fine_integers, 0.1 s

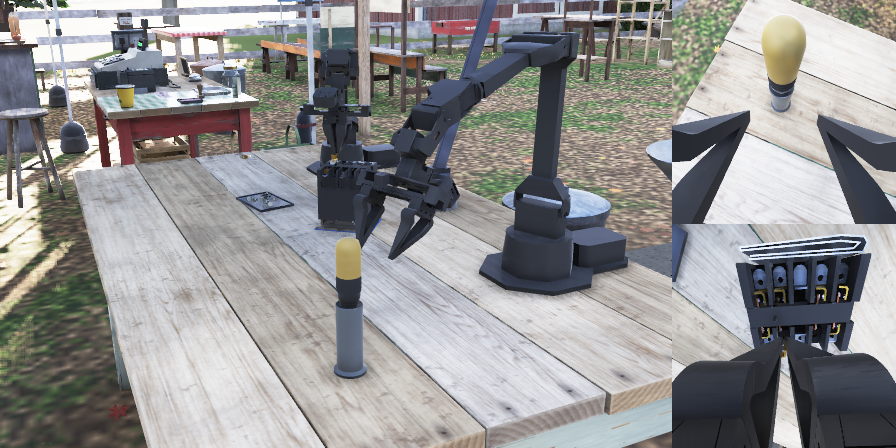R 288 33 182, 7 8 -99, -77 64 0, 2. L 475 627 174, 50 17 -85, 34 -94 1, 61. Camera 897 1484 525, -36 -88 -31, -92 39 -2
28773,3313,18187,-12969,27486,672,175,47530,62692,17381,-28935,-5157,-8295,6129

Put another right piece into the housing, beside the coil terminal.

28778,3354,18174,-13025,27471,659,0,47538,62700,17383,-28942,-5153,-8283,6116
